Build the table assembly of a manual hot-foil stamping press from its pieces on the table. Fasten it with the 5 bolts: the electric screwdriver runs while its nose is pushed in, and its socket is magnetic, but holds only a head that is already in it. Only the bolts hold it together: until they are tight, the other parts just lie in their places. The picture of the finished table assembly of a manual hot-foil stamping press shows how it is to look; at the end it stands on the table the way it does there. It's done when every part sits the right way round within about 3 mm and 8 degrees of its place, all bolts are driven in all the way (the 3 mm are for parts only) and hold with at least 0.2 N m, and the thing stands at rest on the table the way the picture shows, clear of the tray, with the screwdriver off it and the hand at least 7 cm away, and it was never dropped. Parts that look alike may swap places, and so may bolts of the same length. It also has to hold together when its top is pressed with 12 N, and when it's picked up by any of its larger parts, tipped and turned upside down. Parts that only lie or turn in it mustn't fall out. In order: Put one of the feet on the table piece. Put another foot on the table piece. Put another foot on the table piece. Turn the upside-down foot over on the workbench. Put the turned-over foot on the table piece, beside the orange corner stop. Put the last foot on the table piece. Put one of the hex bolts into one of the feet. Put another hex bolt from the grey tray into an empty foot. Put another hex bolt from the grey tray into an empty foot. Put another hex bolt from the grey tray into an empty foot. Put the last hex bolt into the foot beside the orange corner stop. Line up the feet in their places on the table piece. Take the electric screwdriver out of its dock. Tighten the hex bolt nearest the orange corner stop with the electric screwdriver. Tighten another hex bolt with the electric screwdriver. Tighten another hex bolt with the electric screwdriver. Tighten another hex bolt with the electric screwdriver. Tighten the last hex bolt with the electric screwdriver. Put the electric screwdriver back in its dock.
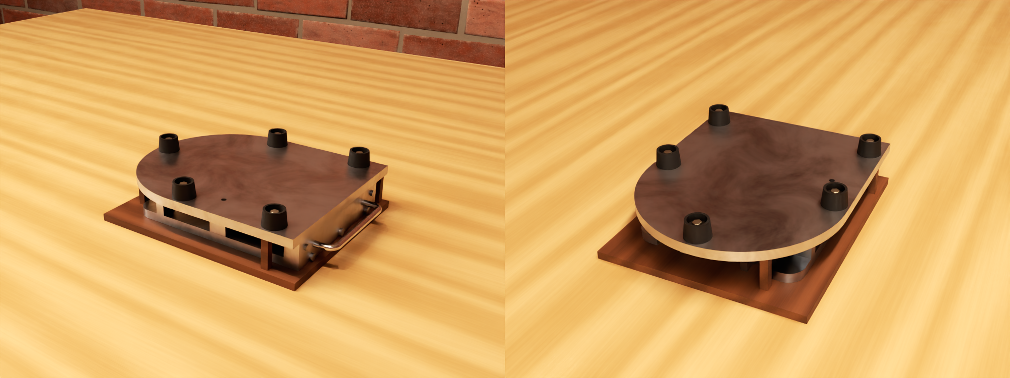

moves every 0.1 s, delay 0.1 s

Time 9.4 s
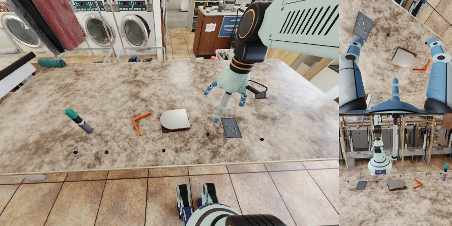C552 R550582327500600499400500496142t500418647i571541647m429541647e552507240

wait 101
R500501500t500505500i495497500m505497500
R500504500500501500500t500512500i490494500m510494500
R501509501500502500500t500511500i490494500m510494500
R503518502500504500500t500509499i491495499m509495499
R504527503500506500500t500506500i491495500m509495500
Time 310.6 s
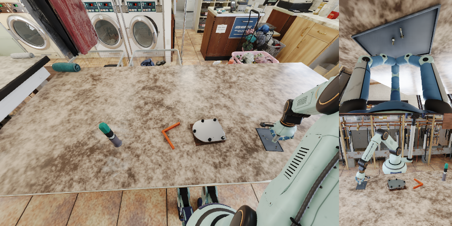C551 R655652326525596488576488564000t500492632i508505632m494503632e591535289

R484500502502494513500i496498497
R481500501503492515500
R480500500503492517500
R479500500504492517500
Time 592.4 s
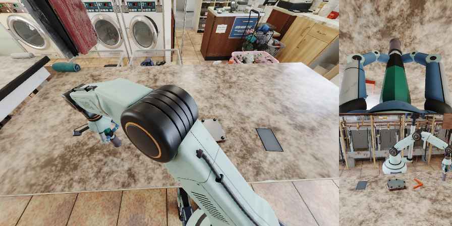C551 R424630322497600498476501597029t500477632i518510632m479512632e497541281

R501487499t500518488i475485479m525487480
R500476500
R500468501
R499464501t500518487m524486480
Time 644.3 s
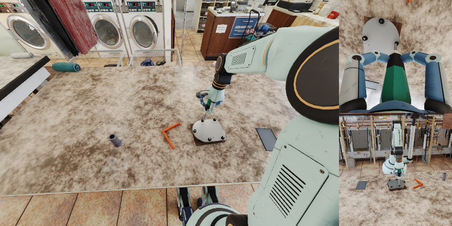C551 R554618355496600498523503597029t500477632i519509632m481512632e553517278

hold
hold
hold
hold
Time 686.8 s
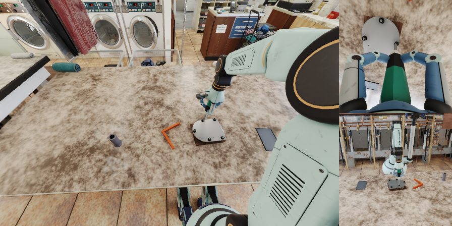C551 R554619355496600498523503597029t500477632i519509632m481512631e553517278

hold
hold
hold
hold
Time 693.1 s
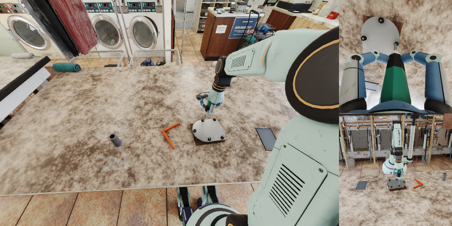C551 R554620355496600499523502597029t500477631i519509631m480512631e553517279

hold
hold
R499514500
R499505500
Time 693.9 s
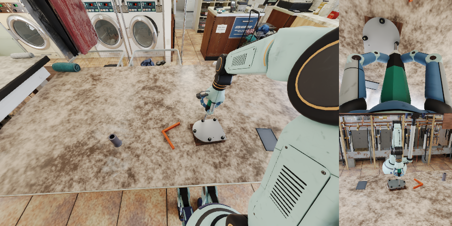C551 R554618354496600498523503597029t500477632i519509632m481512631e553516277

hold
hold
hold
hold
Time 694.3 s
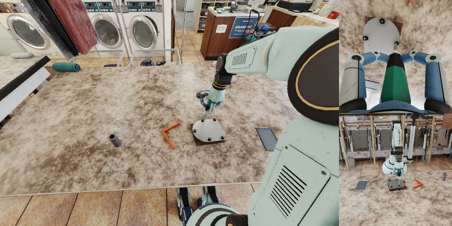C551 R554618354496600498523503597029t500477632i519509632m481512631e553516277

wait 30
Ri474486478
hold
hold
hold
hold
hold
hold
hold
hold
hold
hold
hold
hold
hold
hold
hold
hold
hold
hold
hold
hold
Rm524487480
hold
hold
hold
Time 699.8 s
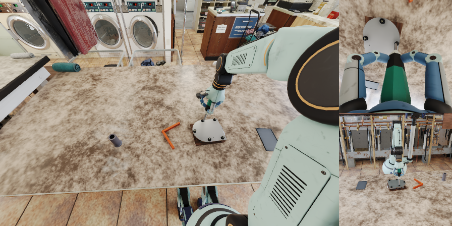C551 R554618354496600498523503597029t500477632i519509632m481512631e553516277

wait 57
R500500500
R500501500
hold
R499499500
Rm523486481
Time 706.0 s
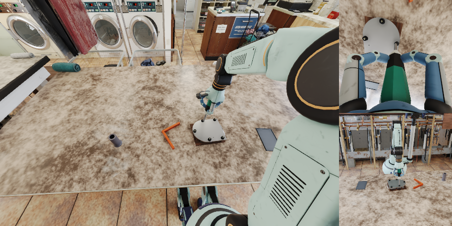C551 R554618354496600497523503597029t500477632i519509632m481512631e553517278

R500498501
R500498502
hold
R499499501
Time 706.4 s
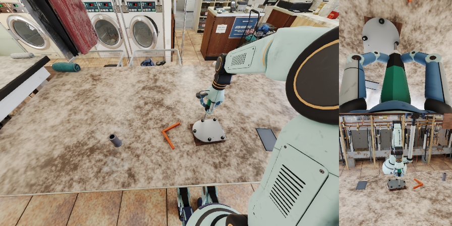C551 R554618355496600498523503597029t500477632i519509632m481512631e553517278

R499498501
hold
hold
R500499501
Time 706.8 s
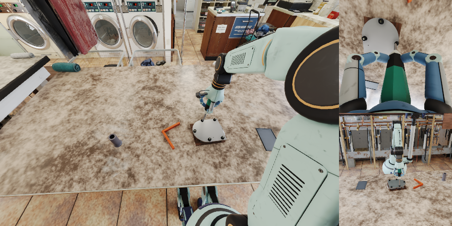C551 R553618355496600498523503597029t500477632i519509632m481512631e553517278

R499498502
hold
hold
R500499500
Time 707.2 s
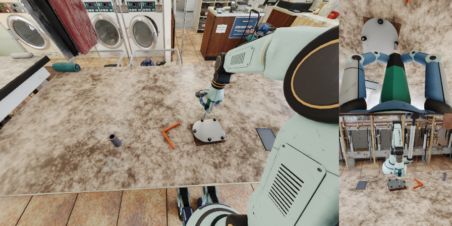C551 R553618356496600497523503597029t500477632i519509632m481512631e553517278

R500499501
hold
R499499501
hold
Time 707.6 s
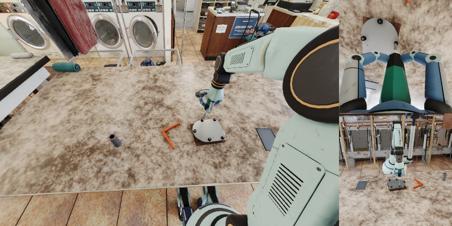C551 R553618356496600498523503597029t500477632i519509632m481512631e553517279

hold
hold
hold
hold
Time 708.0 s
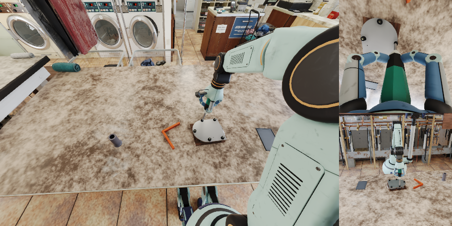C551 R553618356496600498523503597029t500477632i519509632m481512631e553517279

hold
Rm524487481
hold
hold
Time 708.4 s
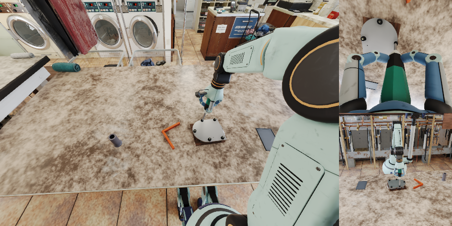C551 R553618356496600498523503597029t500477632i519509632m481512632e553517279

hold
hold
hold
hold
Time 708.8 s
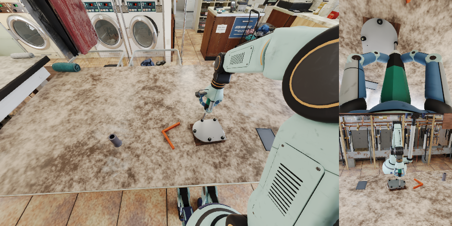C551 R553618356496600498523503597029t500477632i519509632m481512632e553517279

hold
hold
hold
hold
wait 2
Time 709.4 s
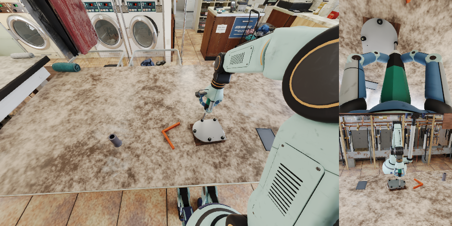C551 R553618356496600498523503597029t500477632i519509632m481512632e553517279

hold
hold
hold
hold
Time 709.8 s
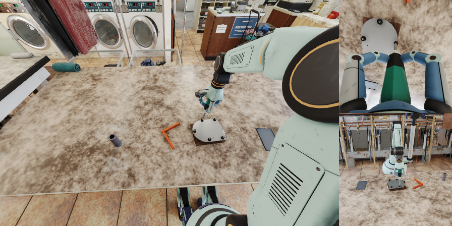C551 R553618356496600498523503597029t500477632i519509632m481512632e553517279

hold
hold
hold
hold
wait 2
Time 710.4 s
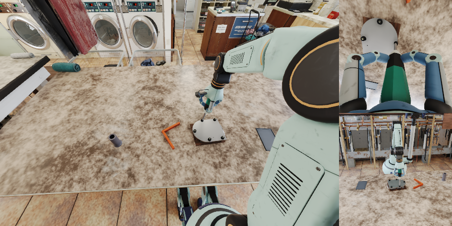C551 R553618356496600498523503597029t500477632i519509632m481512632e553517279

hold
hold
hold
hold
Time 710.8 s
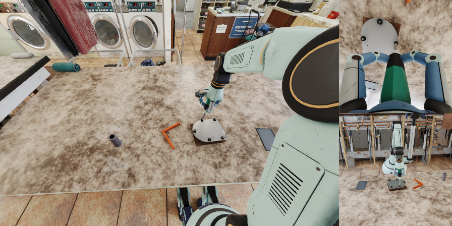C551 R553618356496600498523503597029t500477632i519509632m481512632e553517279

hold
hold
hold
hold
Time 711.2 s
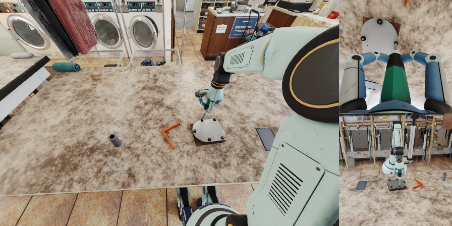C551 R553618356496600498523503597029t500477632i519509632m481512632e553517279

hold
hold
hold
hold
hold
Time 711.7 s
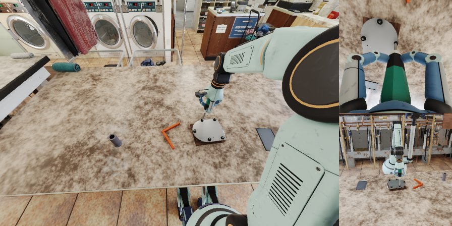C551 R553618356496600498523503597029t500477632i519509632m481512632e553517279

hold
hold
hold
hold
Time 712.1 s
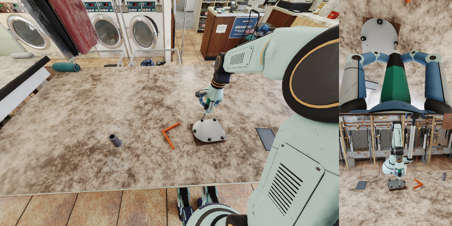C551 R553618356496600498523503597029t500477632i519509632m481512632e553517279

hold
hold
hold
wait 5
R500497500
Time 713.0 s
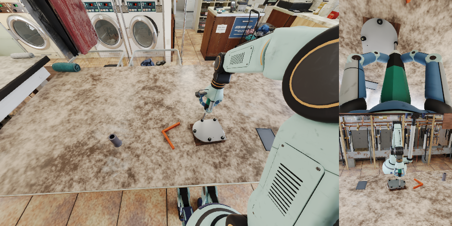C551 R553618356496600498523503597029t500477632i519509632m481512632e553517279

R500493500
R499492502
R497493505
R494496508
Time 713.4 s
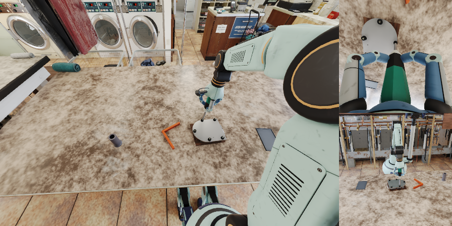C551 R552615357496600498523503597029t500477632i519509632m481512632e553517279

R492498510
R494503507
R497507503
R499507500m523486480
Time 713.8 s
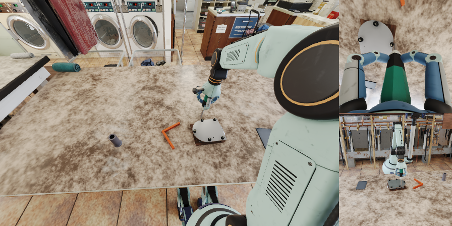C551 R550617360496600497523503597029t500477632i519509632m481512632e552519282

R500504500
R500501500
hold
hold
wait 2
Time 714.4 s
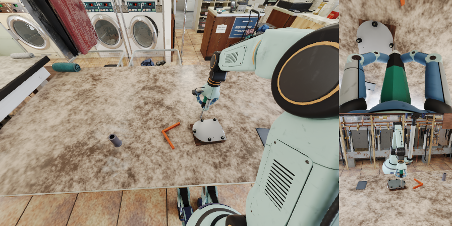C551 R550618360496600498523503597029t500477632i519509632m481512632e552519282

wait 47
R501501500
R501503500
R501505500
R501504500
R501503500
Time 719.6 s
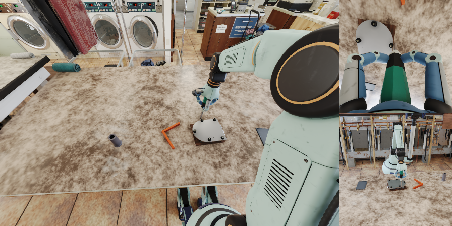C551 R550620360496600498523503597029t500477632i519509632m481512632e552520283

R500502499
R501501498
hold
R501499499
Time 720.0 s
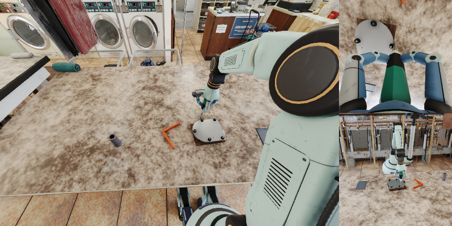C551 R550621360496600497523503597029t500477632i519509632m481512632e552520283

R501499499
R501499498
hold
R501498499
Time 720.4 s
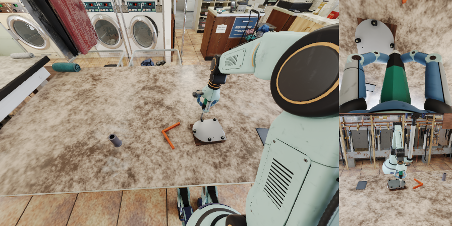C551 R551621359496600498523503597029t500477632i519509632m481512632e552519282

R501498499
R501499499
R501499499
R501499499
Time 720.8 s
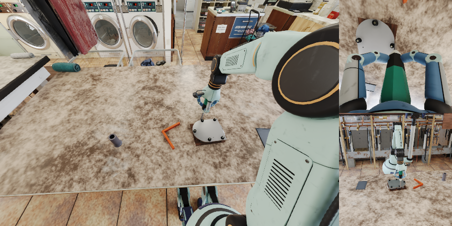C551 R551621359496600498523503597029t500477632i519509632m481512632e552519282

hold
R500499499
R500499499
hold
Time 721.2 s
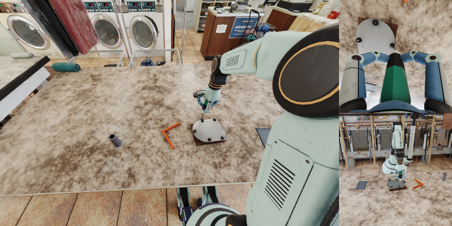C551 R551621359496600498523503597029t500477632i519509632m481512632e553519282

hold
hold
hold
hold
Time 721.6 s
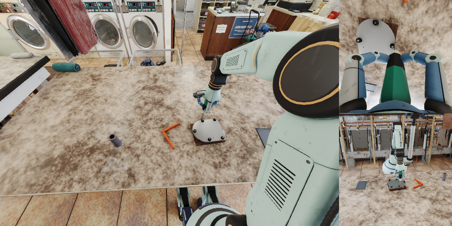C551 R551621359496600498523503597029t500477632i519509632m481512632e553519282

hold
hold
hold
hold
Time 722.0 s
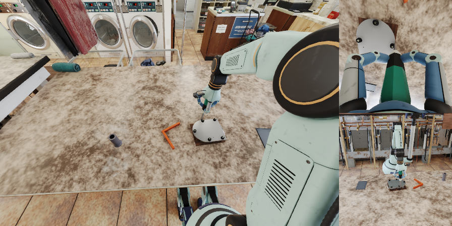C551 R551621359496600498523503597029t500477632i519509632m481512632e553519282

hold
Rm524487480
hold
hold
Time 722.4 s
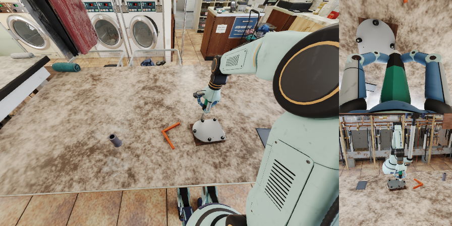C551 R551621359496600498523503597029t500477632i519509632m481512632e553519282

hold
hold
hold
hold
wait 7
